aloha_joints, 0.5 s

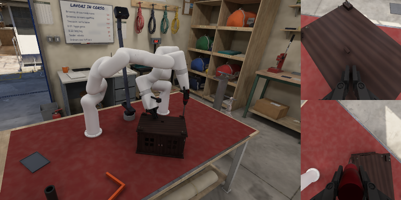R joints 38 21 22 76 -12 66 17, 436 199 356, 21 24 -95, 70 -71 -3, 36. L joints 41 -15 19 143 -42 46 98, 347 18 204, 58 10 -81, 17 -99 0, 7. Camera 1110 -556 762, -74 52 -42, 55 83 5
[0.709, -0.258, 0.338, 2.492, -0.731, 0.802, 1.716, 0.08, 0.671, 0.367, 0.386, 1.331, -0.204, 1.148, 0.293, 0.41]

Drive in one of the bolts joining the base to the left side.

[0.704, -0.252, 0.337, 2.500, -0.741, 0.792, 1.724, 0.10, 0.679, 0.375, 0.378, 1.335, -0.225, 1.154, 0.299, 0.30]
